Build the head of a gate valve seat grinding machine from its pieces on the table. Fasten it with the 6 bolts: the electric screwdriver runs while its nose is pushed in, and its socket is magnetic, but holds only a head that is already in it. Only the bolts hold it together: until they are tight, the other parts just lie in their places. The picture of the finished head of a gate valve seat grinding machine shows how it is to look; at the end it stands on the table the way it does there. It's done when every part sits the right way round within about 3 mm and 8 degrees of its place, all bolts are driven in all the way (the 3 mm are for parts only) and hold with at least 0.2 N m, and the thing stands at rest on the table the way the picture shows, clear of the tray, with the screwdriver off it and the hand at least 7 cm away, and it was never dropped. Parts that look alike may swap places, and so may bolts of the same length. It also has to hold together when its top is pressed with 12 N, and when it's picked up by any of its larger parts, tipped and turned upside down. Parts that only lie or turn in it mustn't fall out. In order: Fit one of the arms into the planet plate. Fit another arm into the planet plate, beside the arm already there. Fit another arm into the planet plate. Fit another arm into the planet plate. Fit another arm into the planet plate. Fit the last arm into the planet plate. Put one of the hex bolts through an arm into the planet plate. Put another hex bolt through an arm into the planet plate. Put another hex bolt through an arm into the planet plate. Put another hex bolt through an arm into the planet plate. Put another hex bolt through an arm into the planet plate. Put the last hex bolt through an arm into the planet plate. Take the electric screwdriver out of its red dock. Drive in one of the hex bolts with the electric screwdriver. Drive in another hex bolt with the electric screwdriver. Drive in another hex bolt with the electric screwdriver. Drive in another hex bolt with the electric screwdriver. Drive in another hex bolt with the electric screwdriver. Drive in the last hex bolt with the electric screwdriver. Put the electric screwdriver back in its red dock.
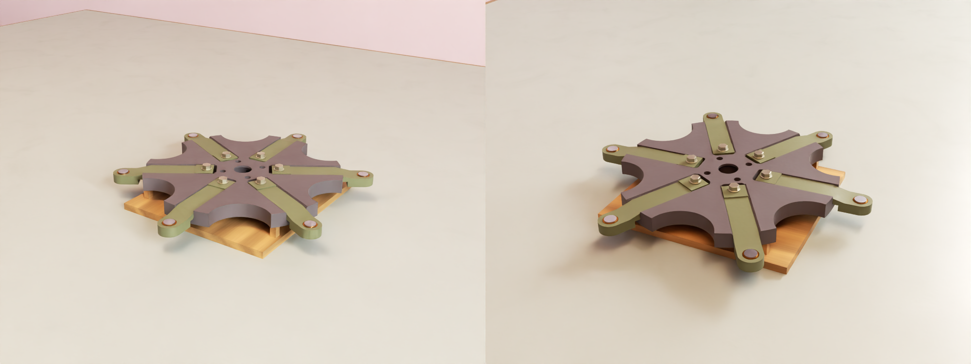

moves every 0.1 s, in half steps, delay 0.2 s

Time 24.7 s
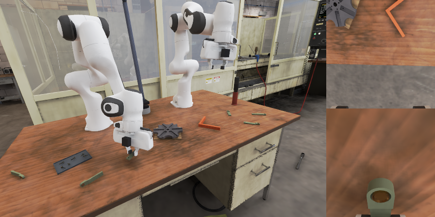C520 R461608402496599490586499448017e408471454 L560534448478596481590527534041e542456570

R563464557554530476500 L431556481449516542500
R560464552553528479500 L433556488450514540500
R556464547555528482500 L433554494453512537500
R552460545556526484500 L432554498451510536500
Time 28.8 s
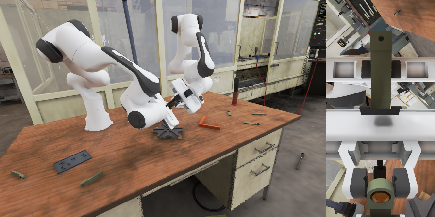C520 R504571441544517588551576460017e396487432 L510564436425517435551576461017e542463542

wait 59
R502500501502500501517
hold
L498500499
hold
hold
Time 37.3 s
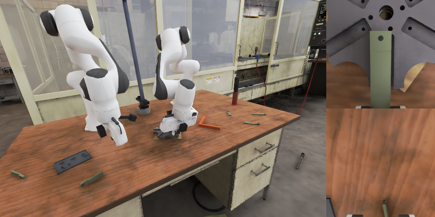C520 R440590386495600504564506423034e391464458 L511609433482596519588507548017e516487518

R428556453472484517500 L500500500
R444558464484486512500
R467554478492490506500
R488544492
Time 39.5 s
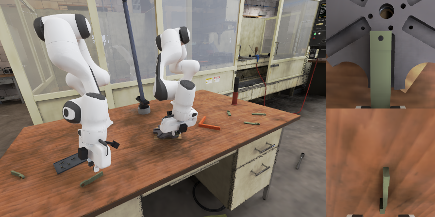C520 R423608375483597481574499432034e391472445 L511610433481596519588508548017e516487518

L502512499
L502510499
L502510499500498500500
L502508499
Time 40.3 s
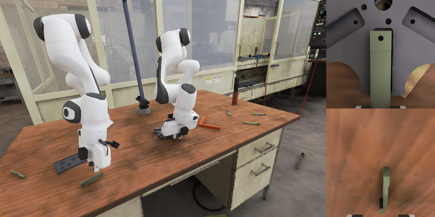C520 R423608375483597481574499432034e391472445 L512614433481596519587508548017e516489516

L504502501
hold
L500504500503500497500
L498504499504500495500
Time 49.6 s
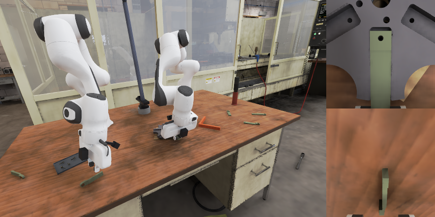C520 R425610376483597481574499432034e393474443 L512616434487597522588501548031e514491515

R504530501
R502520501 L500500500
R500510500
hold
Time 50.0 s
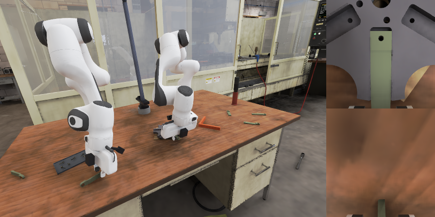C520 R427618377483597481573500432034e395478439 L512616434487597522588501548030e514491515

hold
R498500499499500502466
hold
R500500500500500500500
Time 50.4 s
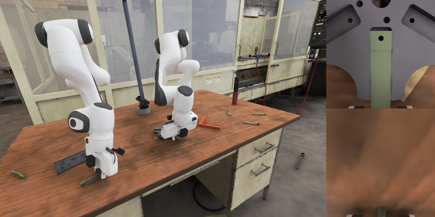C520 R427619377483597481574499432034e395479439 L512616433487597522588501548030e514491515

hold
hold
hold
hold
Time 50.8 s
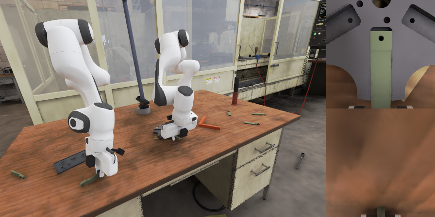C520 R427619377483597481574500432007e395479439 L512616433487597522588501548030e514491515

hold
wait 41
R500490500 L500492500
R500470500 L500472500
R512450508497496497500 L501446498494508507504
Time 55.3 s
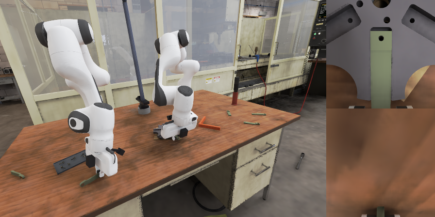C520 R427619377483597481574500432007e395478439 L512615434487597522588501548030e514491515

R534440526494488492500 L502420501485524523500
R556446547489482487500 L505408504476536535500e548432544
R569460558487478486500 L507406504468544541500
R574474564485476486500 L502410507464546542500
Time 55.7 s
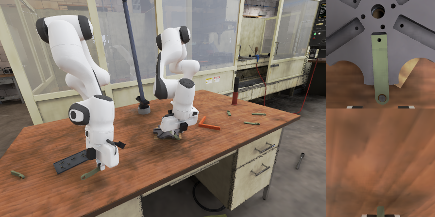C520 R432608381488596476577494437007e394470448 L513602434479596517592514537034e521480522

R573480566482476483500 L506414508460544539500
R571484565482476483500 L502418509459542536500
R567486564481474484500 L504422509457538534500
R568486562479474486500 L504422507456534531500
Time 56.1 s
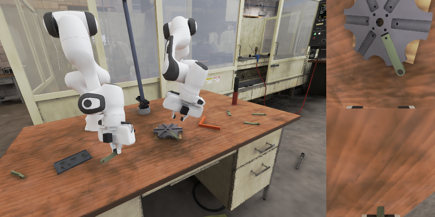C520 R447602395505593463585477453007e399467456 L513583435455589502589545496034e532469533

R569482565477474487500 L502416507455532527500
R573478568473472486500 L498416506458530526500
R573474568470472488500 L493440504470520519500
R575468566468474487500 L487474501483510510500
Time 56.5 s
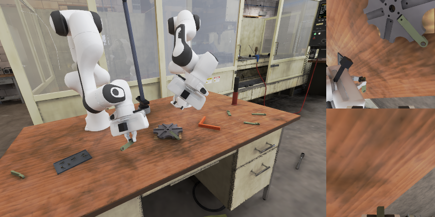C520 R462598408523584451589461475007e402465462 L513566437435575488571555457034e538463544

R577466567468476489500 L484496500
R579464567466478487500 L488506497
R577462565466480488500
R574462564468482489500
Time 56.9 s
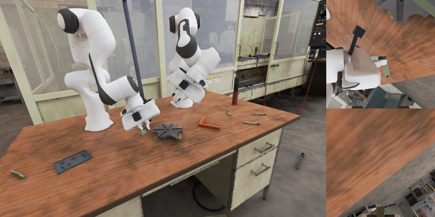C520 R478592423541568439587450503007e405462472 L511560437429569485564554445034e538462545

R573462566470486490500
R569464567472488490500
R562470561477490492500
R553478550483494493500
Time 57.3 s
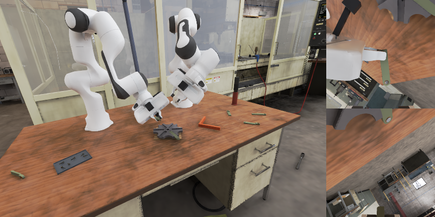C520 R494584437554548431581447525007e408461479 L511561437429569485564554446034e538462545

R543482539488496492500
R531484529491498493500
R518492517
hold
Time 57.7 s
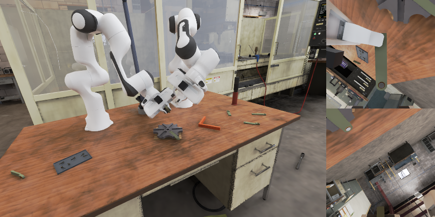C520 R505579447559537428577446535007e411462480 L511561437429569485564554446034e538462545

R500500500
hold
hold
hold
hold
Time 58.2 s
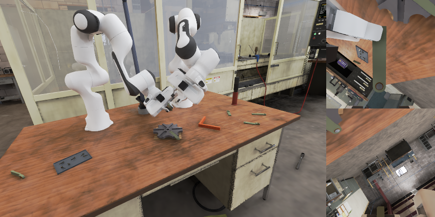C520 R506578448559536428576446535007e411462480 L511561437429569485564554446034e538462545

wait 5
L494506500499500502500
L482518499497500503500
L472528496
L470530496498498501500
L474526495
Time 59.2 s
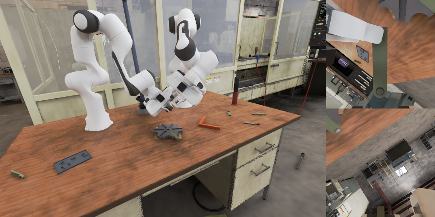C520 R506578448559536428576446535007e411462480 L507564437428568484564554445034e537463543

L482518497
L488510497
L494504498
hold
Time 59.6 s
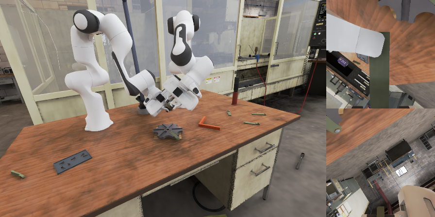C520 R506578448559536428576446535007e411462480 L503568436428568483564554445034e536464540

hold
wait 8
L500500500500500500466
hold
hold
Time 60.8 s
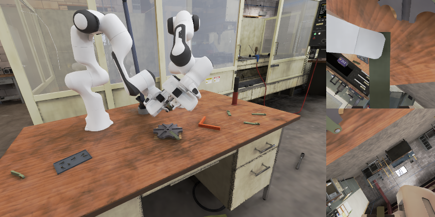C520 R506578448559536428576446535007e411462480 L503568436428568483564554445034e536465540

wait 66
R500500500500500500519
hold
hold
hold
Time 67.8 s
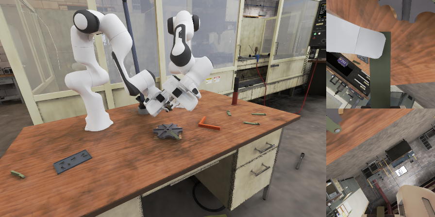C520 R506578448559536428576446535007e412462480 L503568436428568483564554445017e536465540

hold
hold
R495496505 L505502497502498501500
R482490520 L518510488508494502500
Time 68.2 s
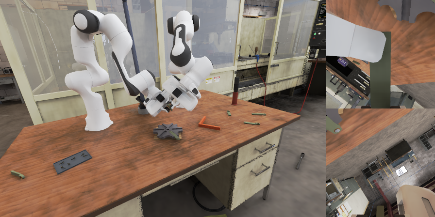C520 R506578448559536428576446535026e411462480 L503569436428568483564554445017e536465540

R470474533502500499500 L532522490516484500500
R463446537507502498500 L540534513534468497500
R460422531513504499508 L542538535547454494500
R462406517519506499500 L541538540552448492500
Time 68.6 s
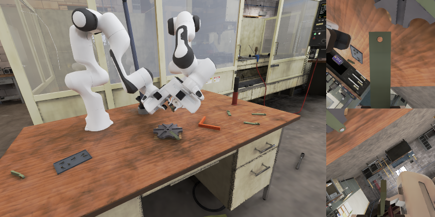C520 R500572454559537428576444534026e403458490 L509573436431570484570561462017e536466538

R465398505521508498500e395498604 L535536539550448491500
R467398499523510498500 L529536537548446491500
R468400497523510498500 L526538534546444490500e486498506
R465402490523510498500 L523536529542444489500
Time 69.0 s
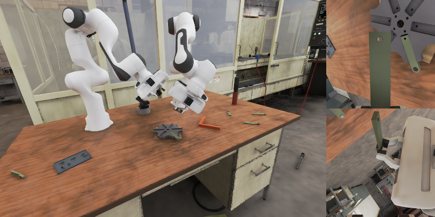C520 R492552457556547431577439521034e381457512 L517581444441580486578560517017e536465540

R464402486524510496500e401520520 L520536526539444488500
R459404484524510496500e380520477 L520540524537440487500
R448408484526512497500 L518546526537438487500
R440412477528514497500 L518550524534436489500
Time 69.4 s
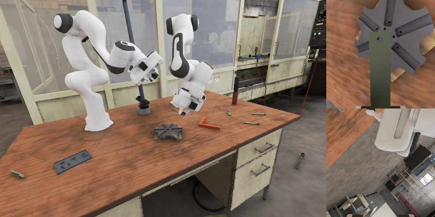C520 R484531454552557437577436505034e359462517 L521590450454588488563542566017e533465540

R431420473529516500500 L517554521532434488500
R425428471529518500500 L512558516528436487500
R419432469527520499500 L509558513525442486500
R412442465527520499500 L504554507517456490500
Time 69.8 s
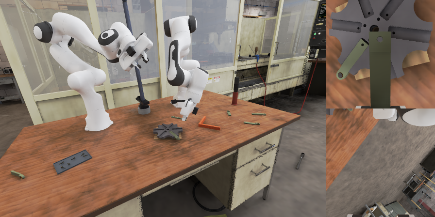C520 R470514449546569445575436483034e335472509 L525601454467594492525517595017e528468535

R407456460527520499500 L501542502510472494500
R403470454527522499500 L500528500503488497500
R401482452527522501500 L500516500
R401496452527524501500 L502508501500500500500
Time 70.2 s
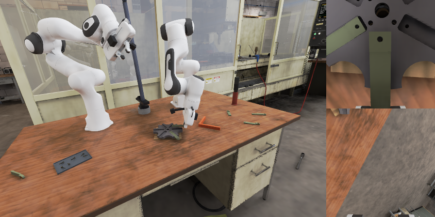C520 R451504441540579454570441460034e321483509 L525611455474596493502508600017e524473529

R401506452527524501500e479536523
R401516454525524501500
R403524454524526503500
R405532455524526503500
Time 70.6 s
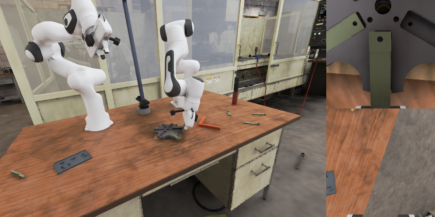C520 R430505431534587465562451439034e316492514 L526612455474596493502507600017e523474528

R406540455522526502500
R408550458522526502500
R410556458522526504500e511500526
R410558458520528503500
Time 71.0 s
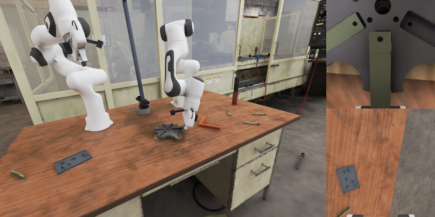C520 R411513422529592475550463421034e317494521 L526612455474596493502508600017e524474529

R412558459518528503500
R413562461517528505500
R417568463517526505500e519478505
R418570465515526504500
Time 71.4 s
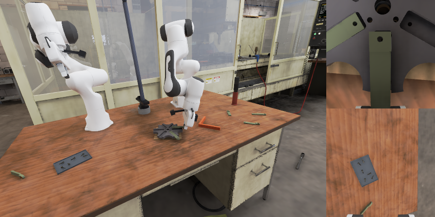C520 R392526413523596483533476409034e320492525 L526612455474596493502508600017e524474529

R418570465515526504500
R420570466513526504500
R424574467512526501500
R426578467508526500500e511476476
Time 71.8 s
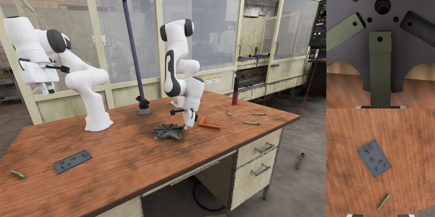C520 R376541406520598491516488402034e324486523 L526612455474596493502508600017e524474529

R427580465504526499500
R429582466503524497500
R432584469501524496500
R434584469501524496500e494490455
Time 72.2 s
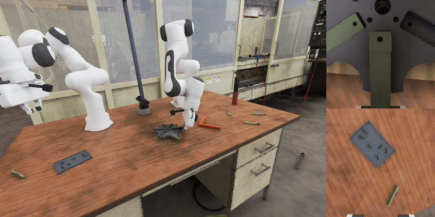C520 R361558399521598493498493400034e326481516 L526612455474596493502508600017e524474529

R434584469501522496500
R433588471503520497500
R435590474502520499500
R437590472502520499500e475520439
